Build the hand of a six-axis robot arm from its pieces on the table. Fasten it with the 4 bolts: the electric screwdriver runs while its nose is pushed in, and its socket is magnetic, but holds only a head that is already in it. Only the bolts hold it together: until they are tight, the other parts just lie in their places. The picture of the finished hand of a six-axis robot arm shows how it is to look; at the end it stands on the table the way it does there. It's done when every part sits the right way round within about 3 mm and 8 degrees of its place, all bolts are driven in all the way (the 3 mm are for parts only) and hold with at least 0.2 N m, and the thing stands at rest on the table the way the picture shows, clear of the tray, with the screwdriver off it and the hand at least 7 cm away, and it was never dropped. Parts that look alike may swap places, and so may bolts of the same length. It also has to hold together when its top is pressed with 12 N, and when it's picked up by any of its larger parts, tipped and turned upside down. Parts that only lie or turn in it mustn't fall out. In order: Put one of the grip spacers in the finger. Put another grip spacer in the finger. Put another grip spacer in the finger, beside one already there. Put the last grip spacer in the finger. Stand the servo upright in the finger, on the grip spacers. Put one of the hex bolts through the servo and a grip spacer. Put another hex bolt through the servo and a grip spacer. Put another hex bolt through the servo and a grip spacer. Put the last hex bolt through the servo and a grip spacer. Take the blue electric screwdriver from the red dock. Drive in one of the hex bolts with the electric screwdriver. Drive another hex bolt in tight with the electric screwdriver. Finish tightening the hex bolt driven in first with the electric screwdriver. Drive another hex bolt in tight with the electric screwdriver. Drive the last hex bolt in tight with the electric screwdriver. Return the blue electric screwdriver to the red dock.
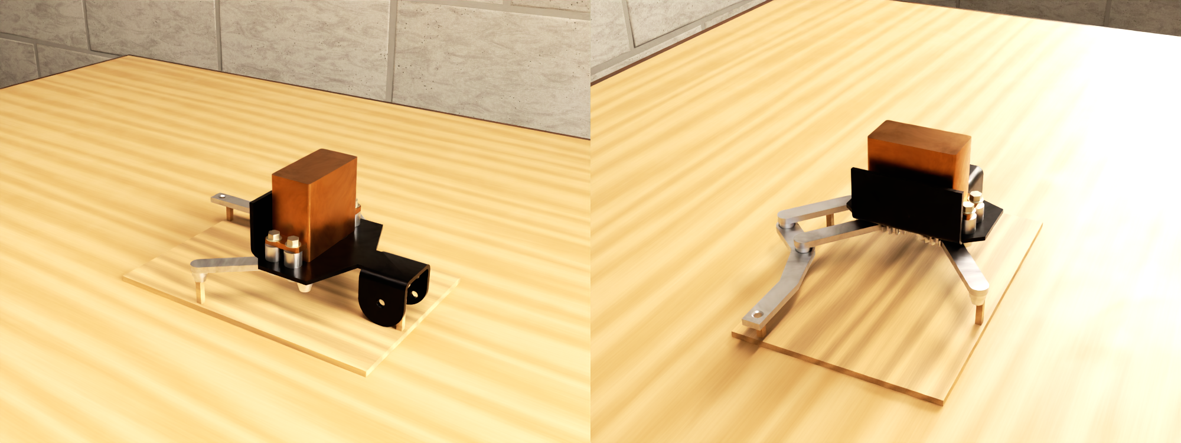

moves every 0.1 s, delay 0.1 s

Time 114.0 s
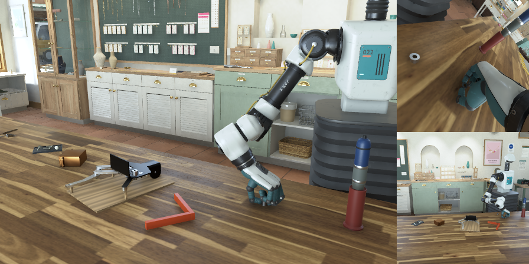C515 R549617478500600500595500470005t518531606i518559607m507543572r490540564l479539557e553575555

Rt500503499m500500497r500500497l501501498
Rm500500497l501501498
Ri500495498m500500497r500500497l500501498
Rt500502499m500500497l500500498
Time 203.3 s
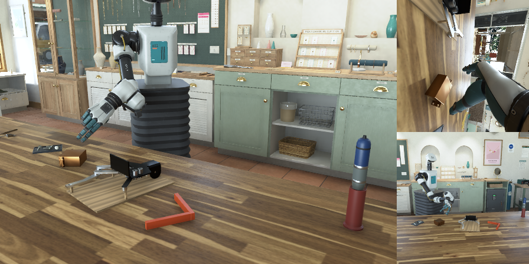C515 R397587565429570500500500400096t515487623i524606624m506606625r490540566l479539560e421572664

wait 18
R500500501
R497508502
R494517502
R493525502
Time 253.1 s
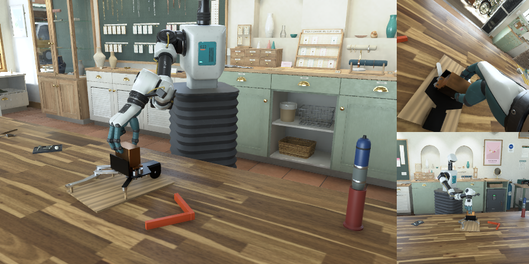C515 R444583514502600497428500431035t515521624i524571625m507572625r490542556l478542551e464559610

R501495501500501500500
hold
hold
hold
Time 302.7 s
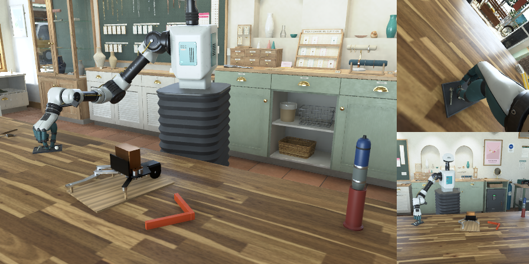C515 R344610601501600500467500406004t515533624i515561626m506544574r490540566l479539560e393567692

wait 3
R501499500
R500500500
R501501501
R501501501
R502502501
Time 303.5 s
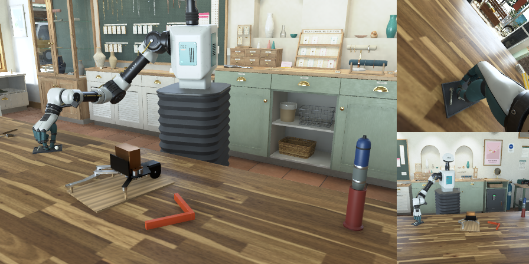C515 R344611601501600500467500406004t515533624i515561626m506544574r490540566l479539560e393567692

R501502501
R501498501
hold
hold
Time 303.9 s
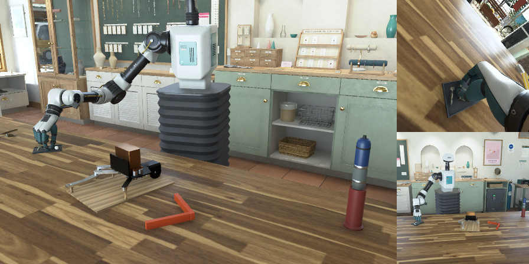C515 R344611601500600499467500406005t515533624i515561626m506544574r490540566l479539560e393567692

hold
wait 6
Rt500505500i501494500
hold
Rt500501500i501497500
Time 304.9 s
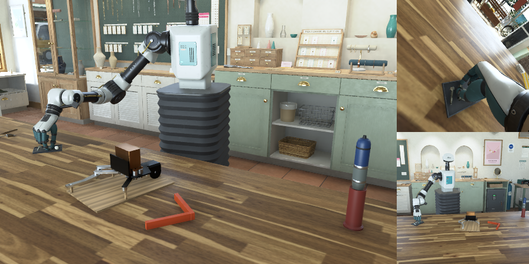C515 R344611601500600500467500406003t515534625i516560626m506544574r490540566l479539560e393567692

Rt500504499i500496498m500500498r500501499l500500499
Rt500504498m500500497r500501498l500500498
Rt501507498i501494498r500500497l500500497
Rm500500497r500500497
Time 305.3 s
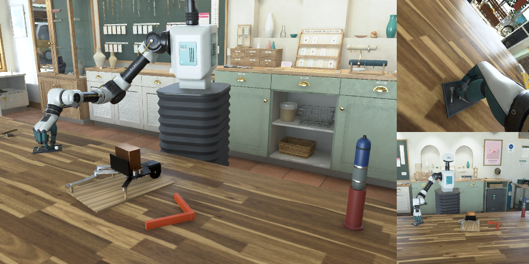C515 R344611601501600500467500406001t515534624i516558625m506544572r490541564l479539558e393567692

R502498500
Rm500500498l500500499
hold
hold
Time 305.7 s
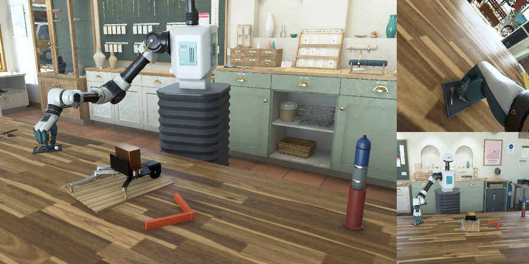C515 R344611601500600500467500406001t515535624i516558626m507544570r491540562l479539556e393567692

Ri500495499
hold
hold
hold
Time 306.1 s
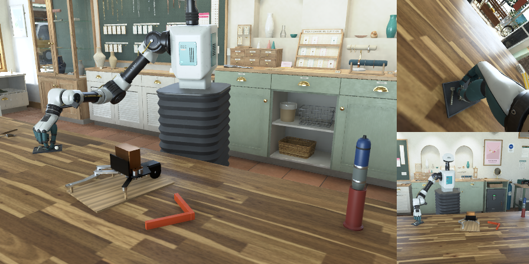C515 R344611601500600500467500406001t515535624i516558626m507544570r491540562l479539556e393567692

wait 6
Rt501505499
hold
hold
hold
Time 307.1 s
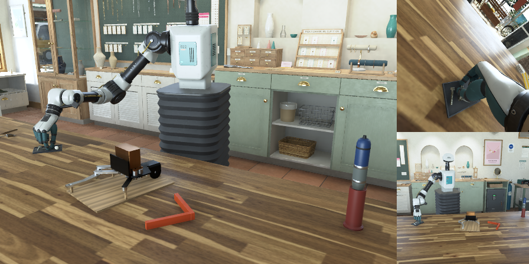C515 R344611601500600500467500406001t515535625i516558626m507544570r491540562l479539556e393567692

hold
hold
hold
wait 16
R501494500
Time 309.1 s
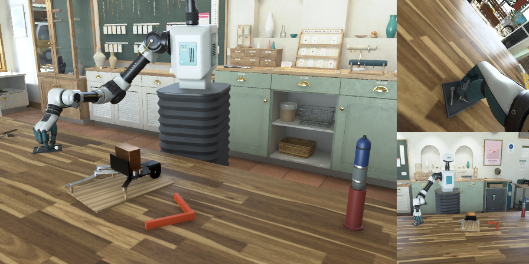C515 R344611601500600500467500406001t516535625i516558626m507544570r491540562l479539556e393567692

R502489500
R503484499500497500500
R505483499500494500500
R508487496500489500500
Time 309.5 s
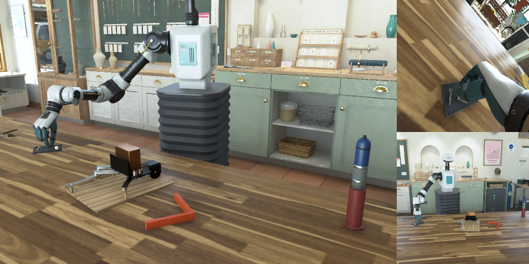C515 R345606601501600500471500404000t516535625i516557626m507544570r491540562l479539556e391565692

R511493494500485500500
R513497493500482500500
R514498493500482500500
R514499493500482500500
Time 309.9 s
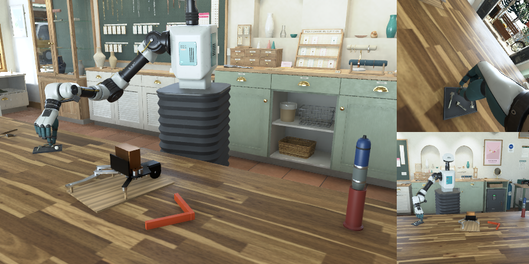C515 R349605598501600500494500400000t516535625i516557626m507544570r491540562l479539556e391565689

R514498493500482500500
R514498493500482500500
R515498492500481500500
R514499492500481500500t500505499
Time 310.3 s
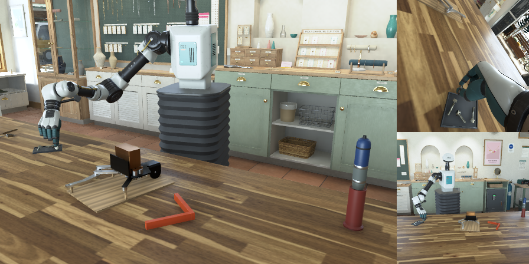C515 R355605594500600500521500402000t516535625i516557626m507544570r491540562l479539556e391564683

R513499492500482500500
R513499493500482500500
R514498494500482500500
R514498494500482500500
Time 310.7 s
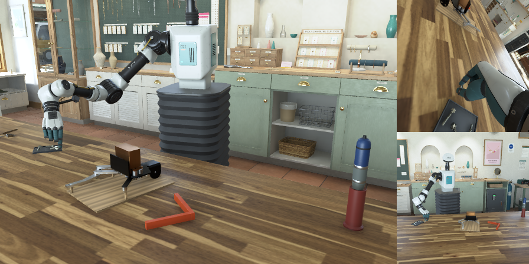C515 R360606591500600500547500412000t515535625i516557626m507544570r491540562l479539556e393564675

R513498493500482500500
R514498492500482500500
R514498492500482500500
R513498493500482500500
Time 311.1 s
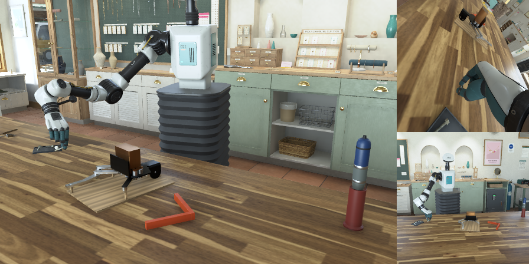C515 R365606588500600500568500427000t515535625i516557626m507544570r491540562l479539556e396562665

R513497494500482500500
R513498495500483500500
R513499495500484500500
R510502496500489500500
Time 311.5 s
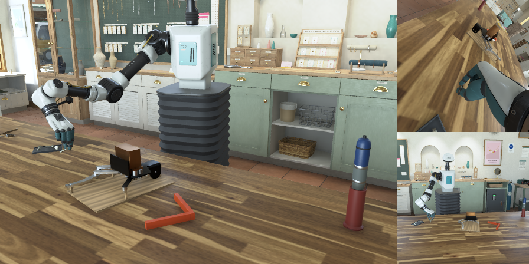C515 R370606585501600500584500446000t515535625i516557626m507544570r491540562l479539556e398559656

R506505498500494500500
R503508501
R501509501
R500506501
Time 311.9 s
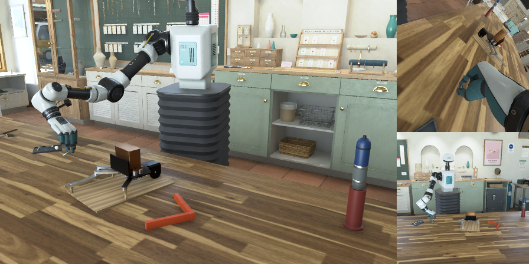C515 R372610585501600500587499451000t515535625i516557626m507544570r491540562l479539556e400558653

hold
R501498501
hold
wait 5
R502500500
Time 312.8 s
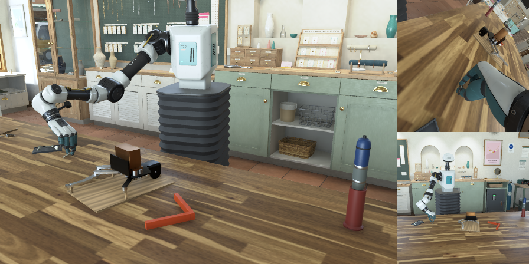C515 R371611585501600500587500451000t515535625i516557626m507544570r491540562l479539556e400558653

R502502500
R502502500
R501501501
R501498501
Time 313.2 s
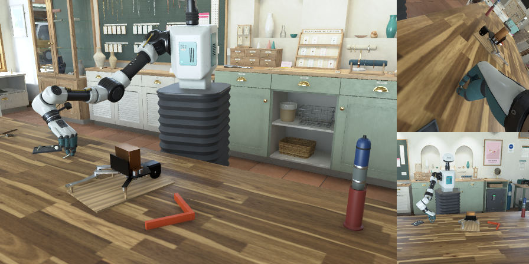C515 R372612584501600500587499451000t515535625i516557626m507544570r491540562l479539556e400558652

hold
hold
hold
R502498501
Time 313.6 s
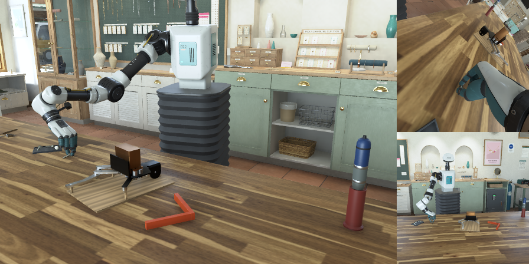C515 R371612584501600500587500451000t515535625i516557626m507544570r491540562l479539556e400558652

hold
hold
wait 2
Ri501496499
Rt500502500i500498500
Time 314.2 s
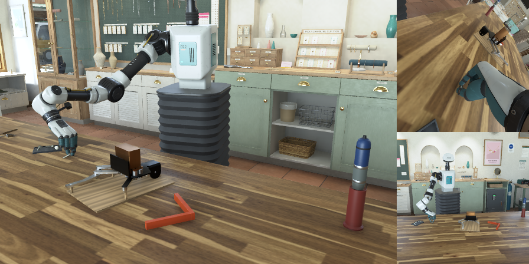C515 R372612584501600500587500451000t515535625i516557626m507544570r491540562l479539556e400558652

Rt500499500i500501500
Rt500497500i500503500
Rt500495500i499504500
Ri499504500
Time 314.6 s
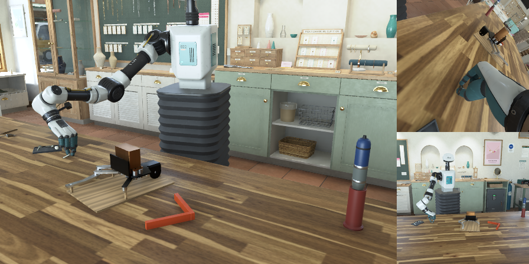C515 R372612584501600500587500451003t515533625i516559626m507544570r491540562l479539556e400558652

Rt500499500m500500501r500500501l500500501
Ri500501499m500500502r500500502l500500502
Rm500499503
Rm500500502r500500502l500500502
Rt500498499i500503500m500500502r500500502
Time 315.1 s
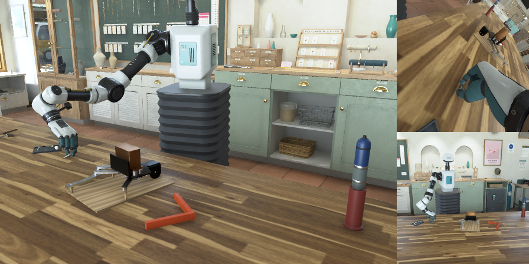C515 R372612584501600500587500451006t515531625i515562625m507543572r491540564l479539558e400558652

R501497501t500497499i500504500m500500502l500500501
R501496501l500500501
R501491501
R502485500
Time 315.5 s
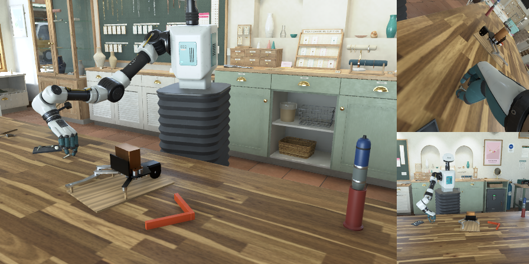C515 R372611584501600500587500451011t515529624i516565625m507543574r491540566l479539559e400558653

R501478501
R501473501
R500475502
R501480501
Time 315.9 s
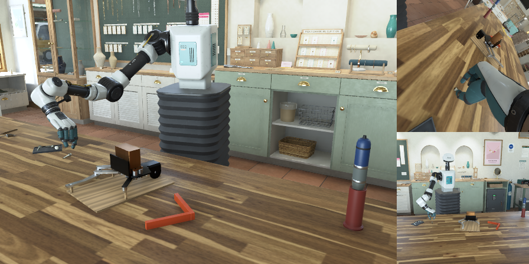C515 R371601585500600500587500451011t515529624i515565625m507543574r491540566l479539559e398558654

R501487501
hold
hold
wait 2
R502498501
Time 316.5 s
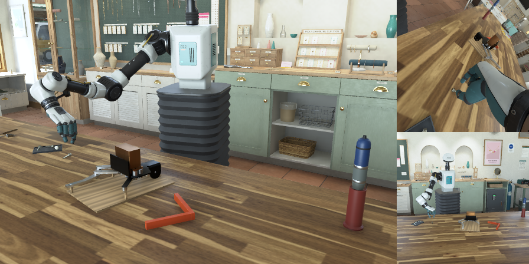C515 R371599585501600500587500451011t515529624i516565625m507543574r491540566l479539559e398557654

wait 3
Rt500493502i499508502
Rt500480503i499522502
Rt500470501i499532500
Rt500468498i500531497
Rt500476496i501520496
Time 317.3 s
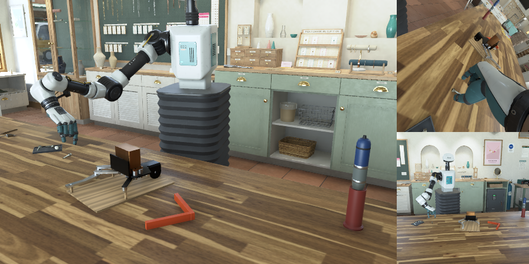C515 R371599585501600500587500451046t515506627i514592627m507543574r491540566l479539559e398557655

hold
hold
hold
hold
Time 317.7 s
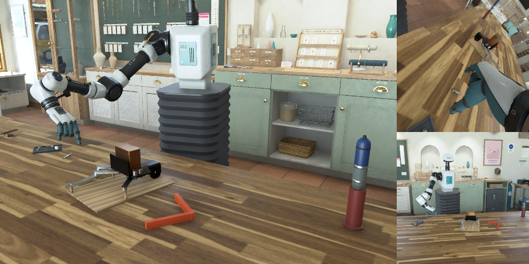C515 R371599585501600500587500451072t515487623i515606624m507543574r491540566l479539559e398557655

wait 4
Rt500509502i500492502
R501498500500503500500t500516501i500482498
R501498500500508500500t500516499i500483497
R501498501500513500500t500512495i500487491
R502499502500517500500t500510489i501488485
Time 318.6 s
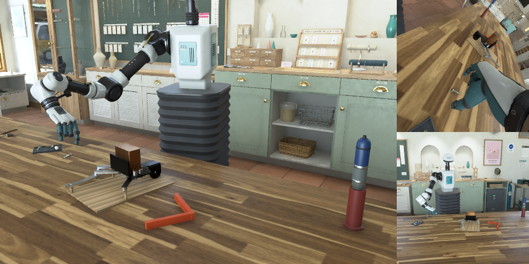C515 R371599584501600500583500444047t515504624i515587622m507543574r491540566l479539559e397559658

R503498501500519499500t501511484i501489487
R502498501500520499500t501510487i501490492
R501499501500520499500t501512492i501491498
R501500502500519499500t501510497i502488499
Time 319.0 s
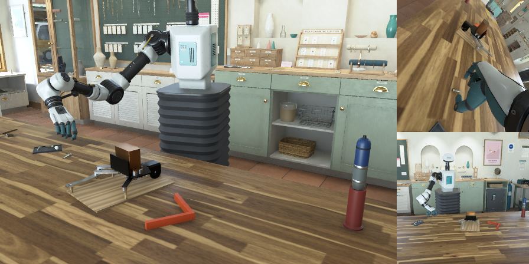C515 R372599585502600501564499424027t516516608i516574608m507543574r491540566l479539559e397564666

R502499501500519500500t501512499i501489500
R502499501500520500500i501495500
R502499501500520499500i500497500
R501499501500520499500t500504500i500499500
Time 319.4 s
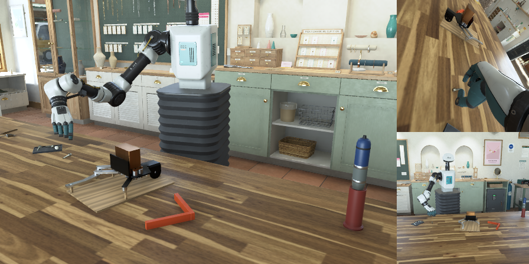C515 R372599585503600500540499408009t517529606i518563608m507543574r491540566l479539559e398568673

R501499501500519500500t499495500i500496499m500500499l500500499
R501500502500519500500t500498499i501495498m500500497r500500497l500500497
R501499502500520500500t500499499l501500497
R502499501500520499500m500500497
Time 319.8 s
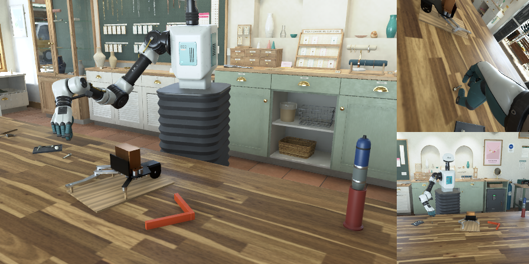C515 R372600585504600499512499401008t517528606i518559607m507543572r491540564l479539558e401572678

R503499501500519499500i500499500m500500497r499500497l501501498
R502499501500519500500t500501500m500500497l500500498
R502499501501520500500m500500497r500500497l500500498
R502499501501520500500t500501500m500500497r500501497l500500498
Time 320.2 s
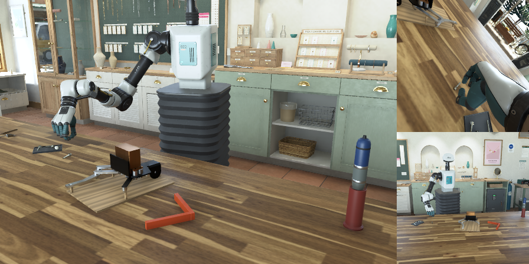C515 R372600585505600498484499401005t517530605i519557606m507543569r490540561l479540555e406576679

R502499501500520500500t500501501i499504502m499500505r500500505l500499504
R501499500500520500500t500502501
R501499501500520500500
R501498501500519500500i500501500m500500502
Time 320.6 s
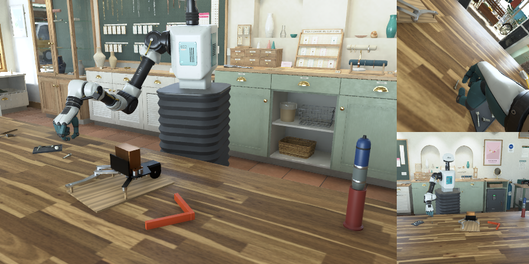C515 R372600585505600497455500411005t517532606i518561608m506543572r490540565l479539558e414579677

R502498501500519500500m500500502r500500501l500500501
R502498501500519500500
R502499501499520500500
R501500501499520500500m500501500
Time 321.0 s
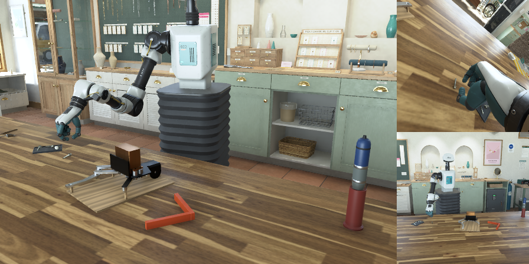C515 R373600586504600495432499427005t517532606i518561608m506543574r490540566l478539559e421581673

R502500501500520500500
R502499502500519500500
R502499502500519500500
R501498501499520500500
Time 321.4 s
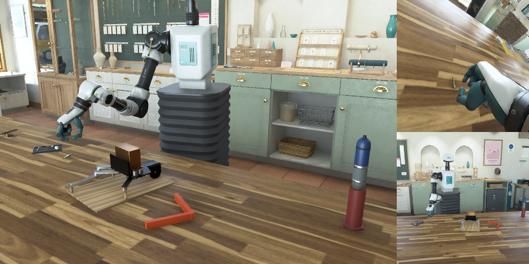C515 R373601586503600493414499449005t517532606i518561608m506544574r490540566l478539559e427582668

R502498501499520500500
R502498501500520501500
R501499501500519500500
R501499500499520500500
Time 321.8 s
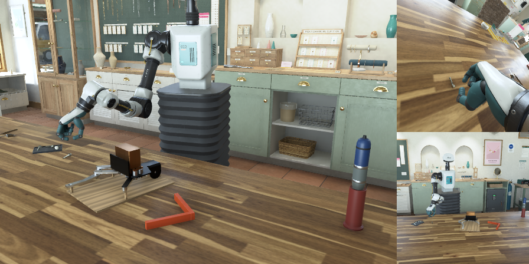C515 R373600586501600492403499476005t517532606i518561608m506544574r490540566l478539559e432581662

R501499501500520500500
R502498501500520500500
R502499501499519500500
R503499501499519500500
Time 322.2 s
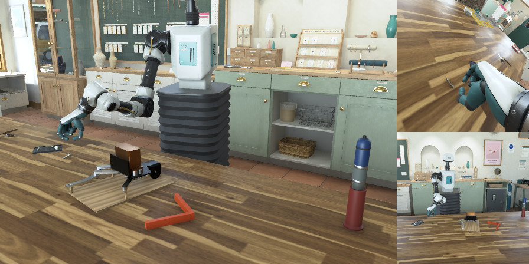C515 R373601586499600491400499505005t517532606i518561608m506544574r490540566l478539559e434579657

R502499501500520500500
R501498501500520500500
R501499501500518500500
R502499501499516500500
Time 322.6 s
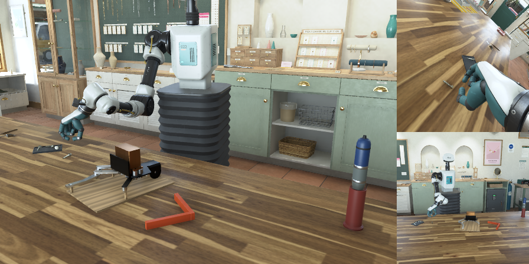C515 R373601587496599491406499533005t517532606i518561608m506544574r490540566l478539559e435576651

R502499501499513500500
R501498501500509500500
R501498501
R501498501500501500500
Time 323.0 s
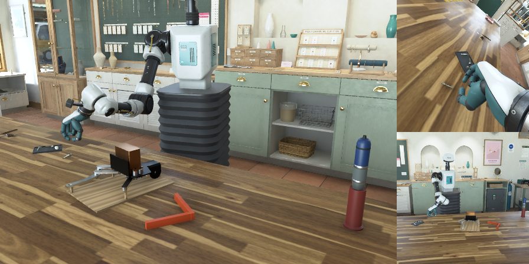C515 R373601587494599491413499549005t517532606i518561608m506544574r490540566l478539559e434574648

hold
hold
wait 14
R500500499
R497507495500498500500
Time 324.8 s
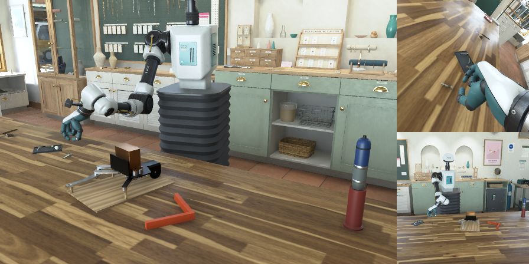C515 R373601587494599491413500549005t517532606i518561608m506544574r490540566l478539559e434574648

R495514491500497500500
R494517491500497500500
R495516493
R497515496
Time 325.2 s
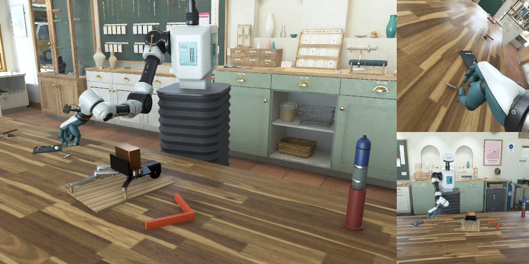C515 R371608583495600491411500546005t517532606i518561608m506544574r490540566l478539559e433572646

R500513497
R501507499
hold
hold
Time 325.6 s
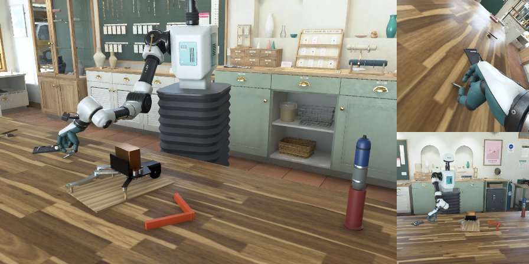C515 R370613582495599491411500546005t517532606i518561608m506544574r490540566l478539559e433572646

hold
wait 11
R502501500
R502504500
R502505500
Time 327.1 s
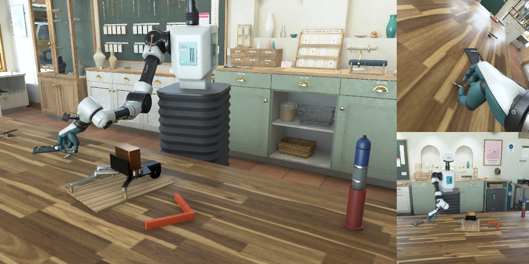C515 R370614582495599491411500546005t517532606i518561608m506544574r490540566l478539559e433572646

R502505500500501500500
R502504500
R502502500
R501500501
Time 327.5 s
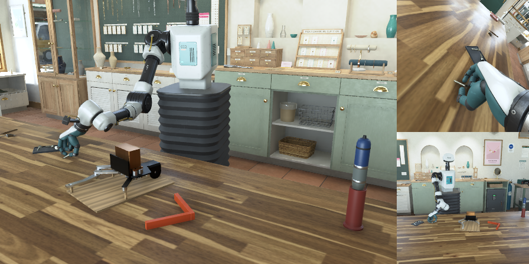C515 R371616582495599491411500546005t517532606i518561608m506544574r490540566l478539559e433572646

hold
hold
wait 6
R501500500
R501501500
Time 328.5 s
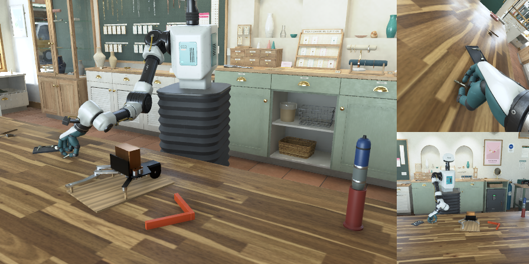C515 R371616582495599491411500546005t517532606i518561608m506544574r490540566l478539559e433572646

R501501500
R501501500
R501498501t501501500
hold
